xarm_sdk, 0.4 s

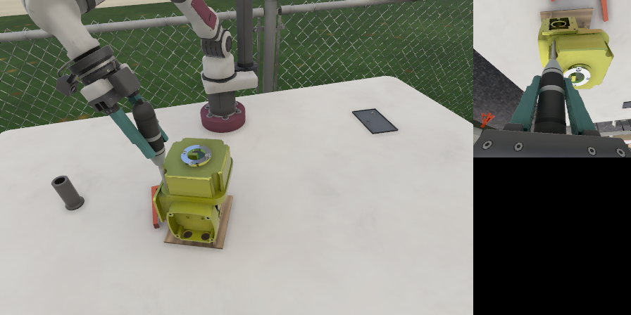R 455 -196 267, 21 37 -91, -86 50 1, 36. Camera 866 -125 561, -74 15 -65, 22 97 -4
arm.set_servo_cartesian([455.0, -196.1, 267.4, 179.6, 24.8, -120.3])
arm.set_gripper_position(379)

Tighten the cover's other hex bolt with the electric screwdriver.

arm.set_servo_cartesian([455.0, -196.1, 264.5, 179.6, 24.6, -120.2])
arm.set_gripper_position(0)
